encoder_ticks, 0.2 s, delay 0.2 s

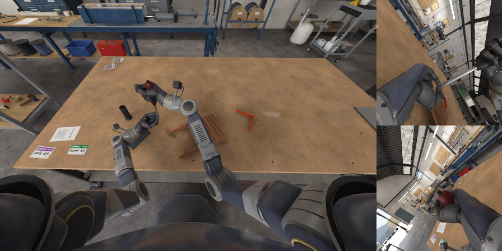R joints -37 33 12 79 64 -44 26, 506 222 355, -23 97 2, 97 23 6, 0, tips 35 66 101, 20 39 67, 5 37 67, -9 33 63, -22 31 60. L joints 2 17 32 59 92 -85 -10, 521 152 169, 0 -98 20, -100 0 0, 0, tips 17 -41 106, 19 -53 108, 6 -45 63, -10 -43 56, -22 -42 51. Torso joints 609. Base. Head 0 55. Camera 106 1 699, 57 0 -82, 0 -100 0
1625,2419,2180,2947,2778,1549,2343,0,35,66,101,20,39,67,5,37,67,-9,33,63,-22,31,60,2066,2245,2415,2722,3090,1076,1934,0,17,-41,106,19,-53,108,6,-45,63,-10,-43,56,-22,-42,51,609,0,0,2048,2047,2673

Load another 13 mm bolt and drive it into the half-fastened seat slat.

1622,2414,2179,2942,2785,1556,2328,0,34,68,99,20,47,56,6,43,58,-10,42,55,-22,41,47,2066,2244,2415,2723,3090,1076,1934,0,20,-57,95,22,-38,97,6,-45,63,-10,-43,56,-21,-41,51,609,0,0,2048,2047,2673
